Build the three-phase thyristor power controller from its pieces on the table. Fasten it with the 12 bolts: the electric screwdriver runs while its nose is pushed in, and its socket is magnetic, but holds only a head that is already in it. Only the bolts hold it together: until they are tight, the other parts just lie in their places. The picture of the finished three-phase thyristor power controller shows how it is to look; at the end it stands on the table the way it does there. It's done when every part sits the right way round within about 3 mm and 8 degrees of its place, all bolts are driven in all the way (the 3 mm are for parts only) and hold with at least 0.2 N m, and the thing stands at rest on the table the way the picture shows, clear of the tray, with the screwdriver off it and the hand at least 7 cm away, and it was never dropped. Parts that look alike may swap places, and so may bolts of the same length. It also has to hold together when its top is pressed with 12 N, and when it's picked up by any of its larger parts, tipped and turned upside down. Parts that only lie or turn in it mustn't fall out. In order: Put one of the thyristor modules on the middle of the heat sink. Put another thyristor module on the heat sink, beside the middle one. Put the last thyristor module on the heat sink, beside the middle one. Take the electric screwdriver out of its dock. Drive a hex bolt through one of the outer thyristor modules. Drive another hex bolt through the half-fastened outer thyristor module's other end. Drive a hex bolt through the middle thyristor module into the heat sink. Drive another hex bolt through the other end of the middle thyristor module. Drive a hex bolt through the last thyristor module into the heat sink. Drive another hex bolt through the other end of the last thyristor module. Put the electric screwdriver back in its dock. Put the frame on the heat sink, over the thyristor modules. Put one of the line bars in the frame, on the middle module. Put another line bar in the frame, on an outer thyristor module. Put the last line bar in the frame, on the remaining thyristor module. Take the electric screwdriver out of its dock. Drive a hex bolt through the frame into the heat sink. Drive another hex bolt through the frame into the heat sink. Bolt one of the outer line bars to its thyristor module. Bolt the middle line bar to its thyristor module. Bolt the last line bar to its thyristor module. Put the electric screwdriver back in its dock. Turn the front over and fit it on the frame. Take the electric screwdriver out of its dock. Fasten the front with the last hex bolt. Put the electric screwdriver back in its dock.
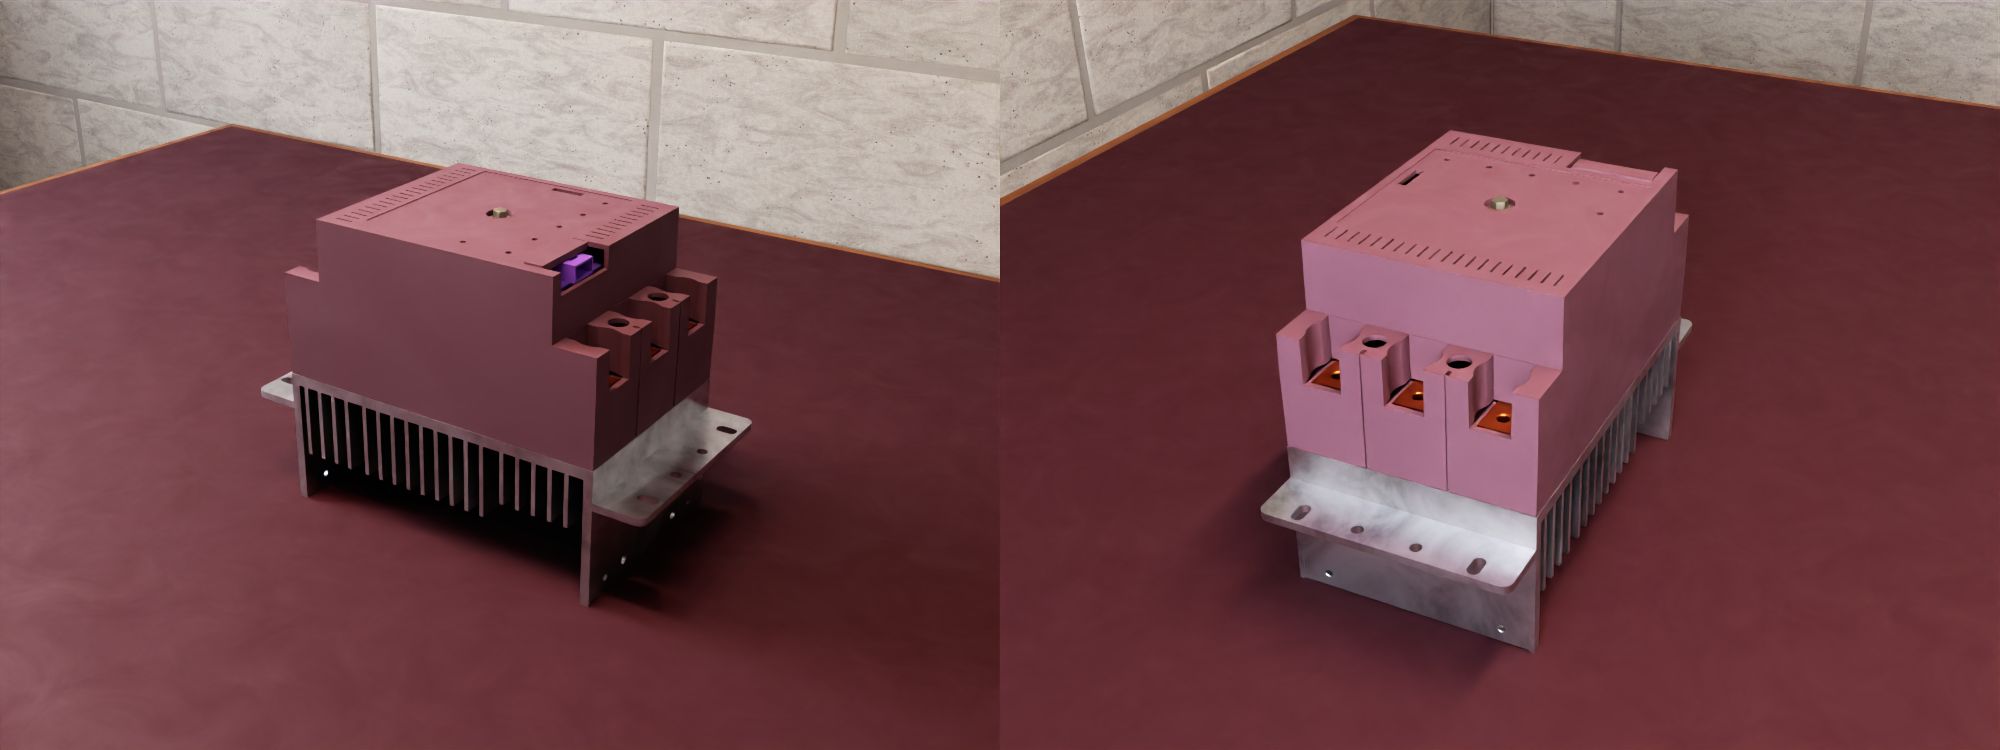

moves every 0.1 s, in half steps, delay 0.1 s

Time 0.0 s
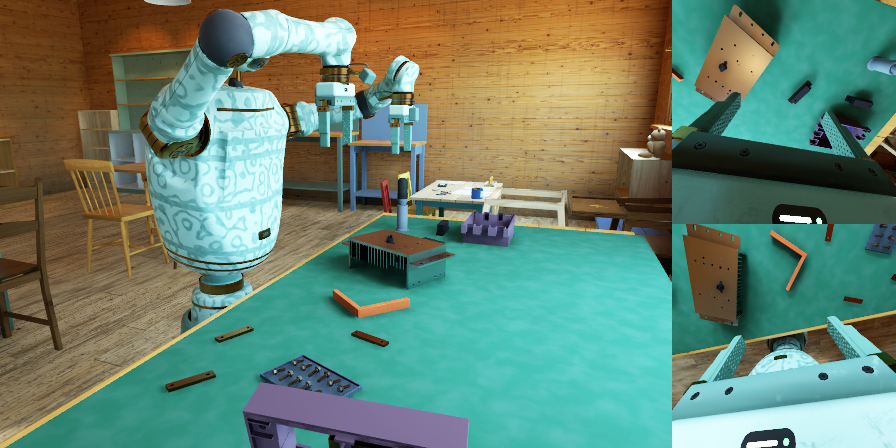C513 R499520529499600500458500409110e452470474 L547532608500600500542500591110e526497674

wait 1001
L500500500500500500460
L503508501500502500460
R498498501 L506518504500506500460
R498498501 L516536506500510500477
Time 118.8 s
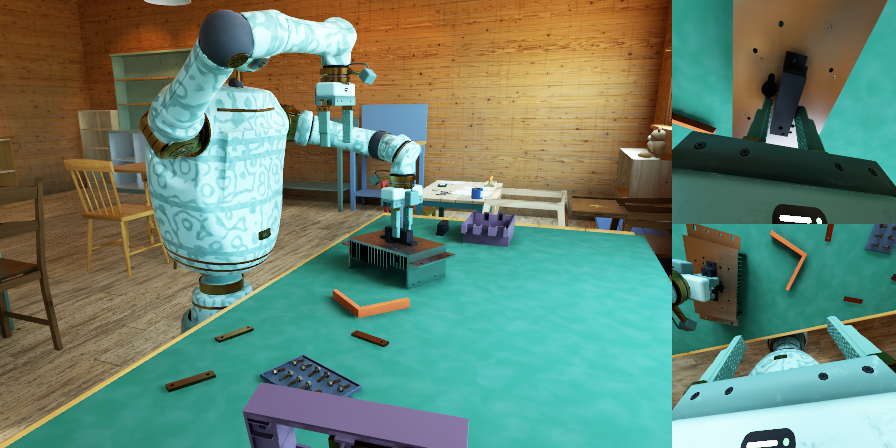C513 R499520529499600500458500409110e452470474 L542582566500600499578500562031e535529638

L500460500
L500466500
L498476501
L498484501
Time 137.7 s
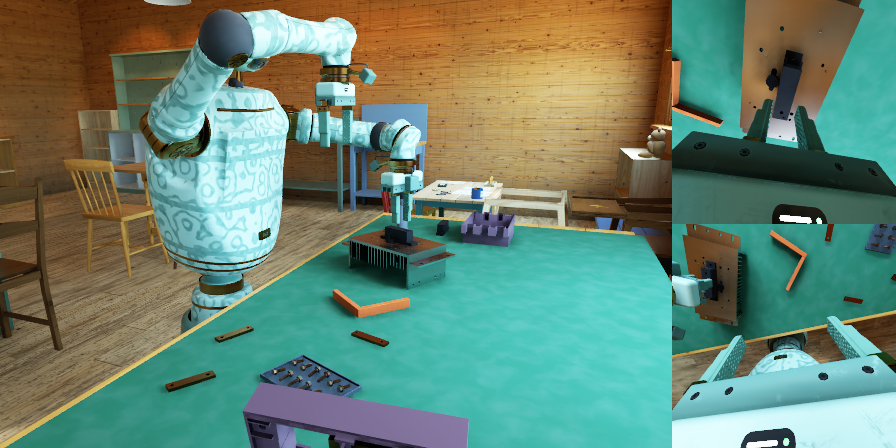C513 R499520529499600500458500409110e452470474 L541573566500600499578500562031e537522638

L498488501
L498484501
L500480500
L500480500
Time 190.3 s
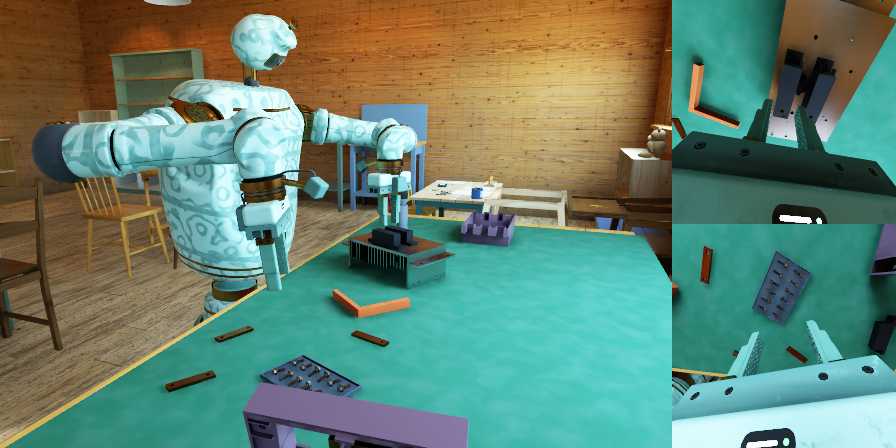C513 R473566430510599500491501400060e395512438 L532573558500600499578501562031e548523629

R444534430500506504500
R444532430500506504500
R443530433500508504500
R443532433499508503500
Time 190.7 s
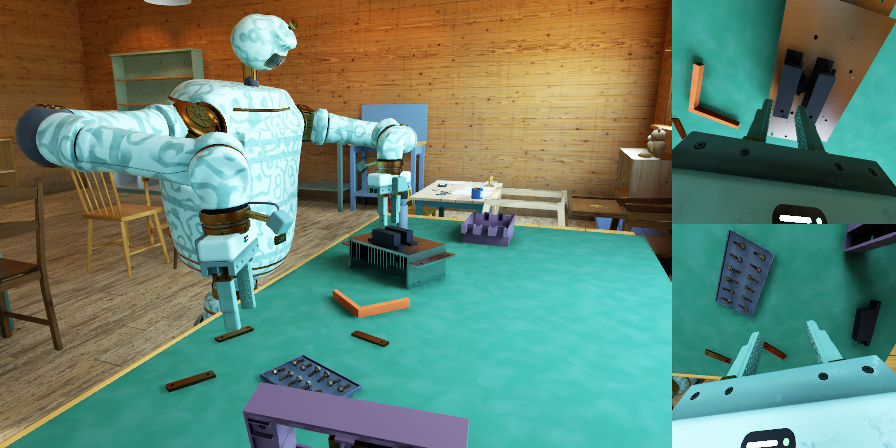C513 R460574414507600501485502401060e390507440 L532573558500600499578501562031e548523629

R444532430499506503500
R444532430500506504500
R445532432500506504500
R443534433498506505500
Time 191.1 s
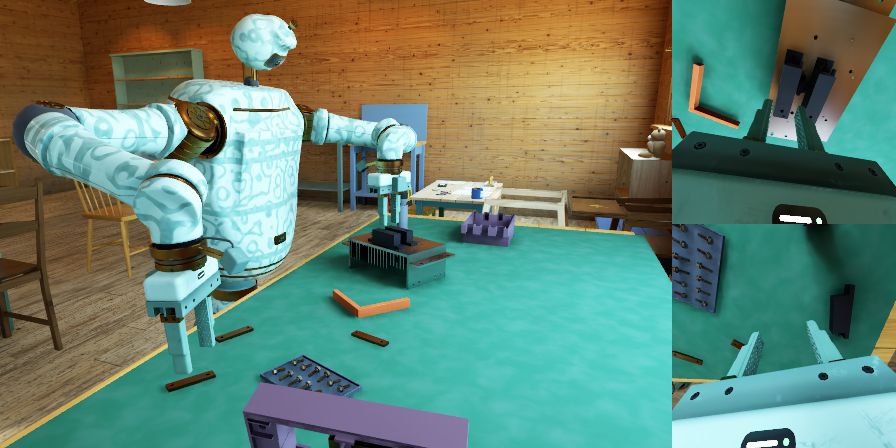C513 R447581399504600501480502402060e389507441 L532573558500600499578501562031e548523629

R445532432498508505500
R451530436500506504500
R456528443499506503500
R467522453499504503500
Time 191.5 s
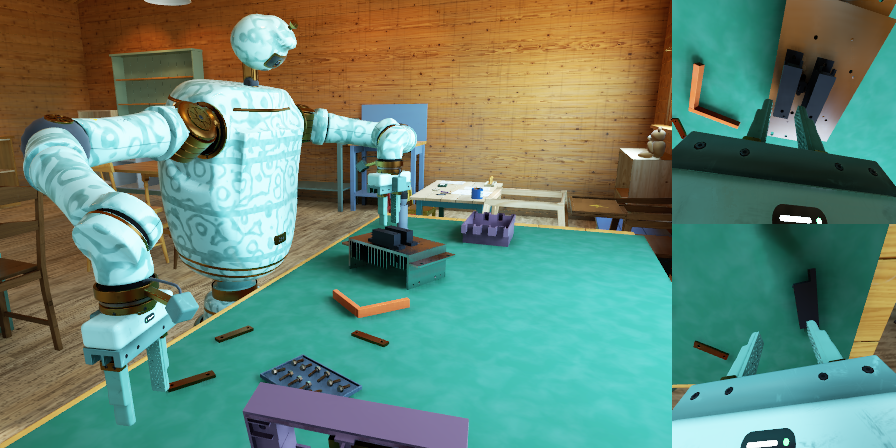C513 R435588384501600501475501403060e393513439 L532573558500600499578501562031e548523629

R480514469499502503500
R491508484
R496502495498502501500
R500500500
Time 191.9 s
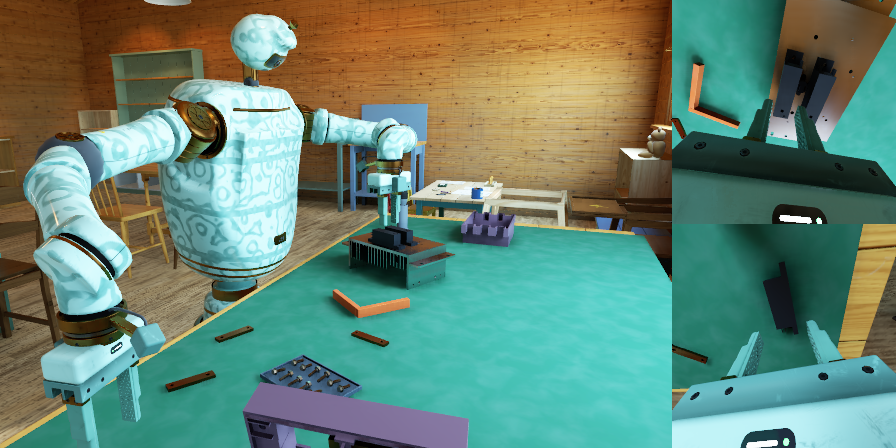C513 R429592376500600501473501404060e397518438 L532573558500600499578501562031e548523629

hold
hold
hold
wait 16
R501506502
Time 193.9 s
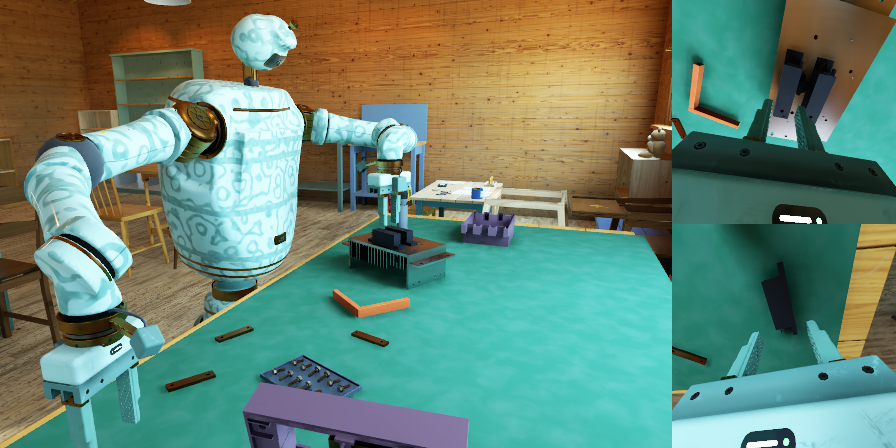C513 R430592376500600500473500404060e397518438 L532573558500600499578501562031e548523629

R499516503
R499530503500498500500
R500542500
R500546500
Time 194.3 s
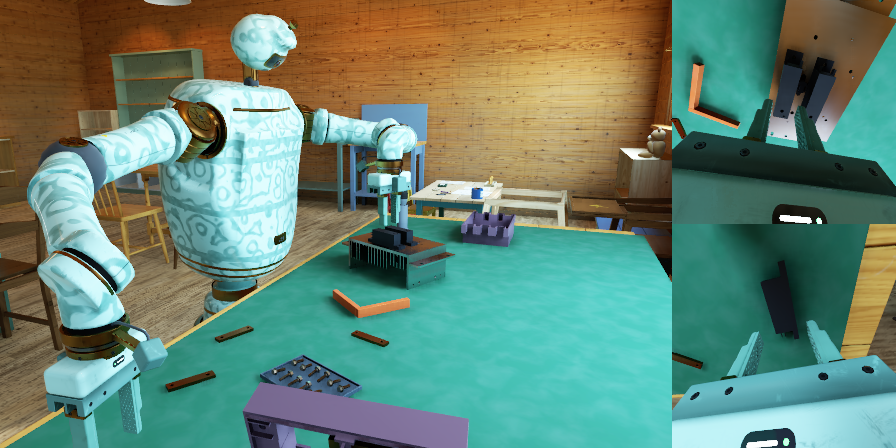C513 R430597376499600500473500404060e398520438 L532573558500600499578501562031e548523629

R500544500498500501500
R500536500
R501526502
R501518502
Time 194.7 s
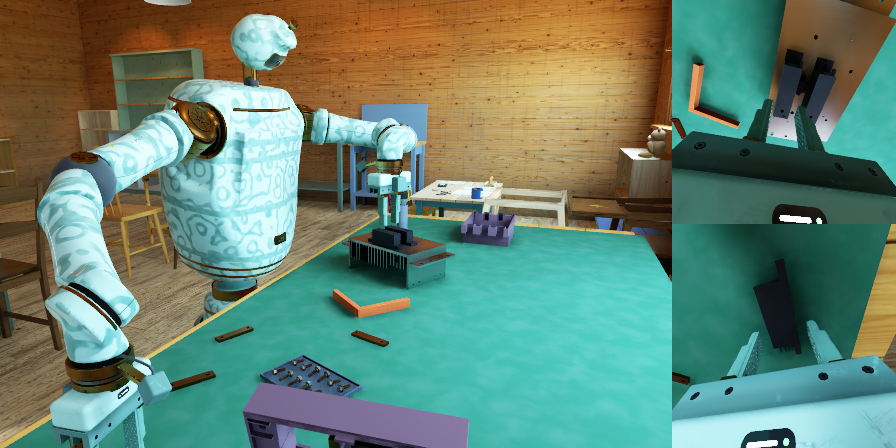C513 R430607376499600500473500404060e401526438 L532573558500600499578501562031e548523629

R498510501
hold
hold
R500498500500500500460
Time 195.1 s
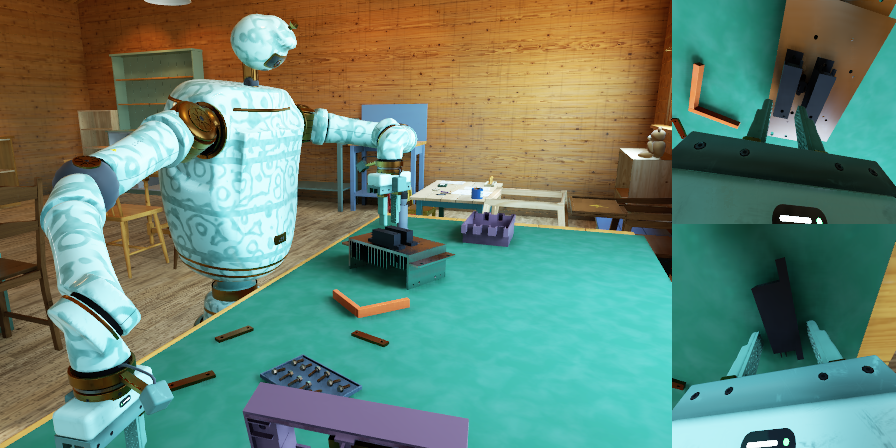C513 R430609376499600500474499404060e402527438 L532573558500600499578501562031e548523629

R500500500500500500460
R500500500500500500460
R501500502500500500490
R501500502500500500490
R500500500500500500490
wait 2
